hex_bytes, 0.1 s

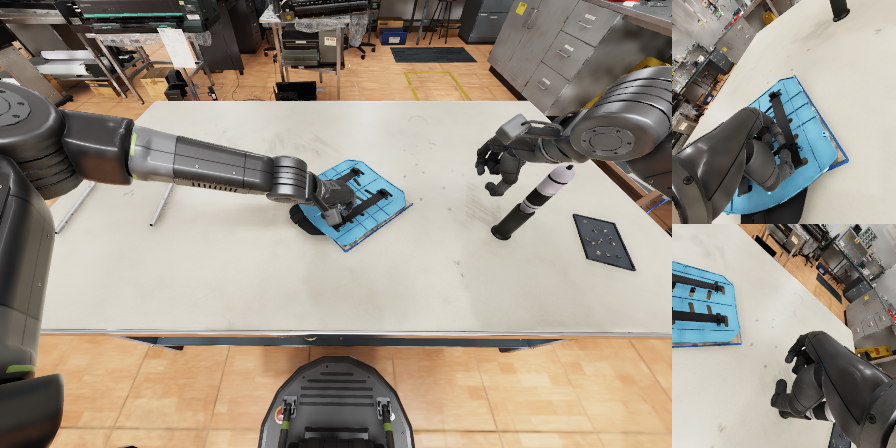R 303 324 341, 0 100 0, 1 0 100, 16, tips 17 26 106, 17 69 108, 6 43 74, -10 40 66, -21 39 60. L 12 461 358, 5 100 4, -75 6 -66, 0, tips 18 -35 106, 19 -54 108, 7 -44 66, -10 -42 59, -21 -40 54. Base. Camera 1256, 0 81 59, 100 0 0

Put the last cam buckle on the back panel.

800800800800800800D4D800800800800800800800800800800800800800800800800800800800800800FFF800800800800800800800800800800800800800800800800800800
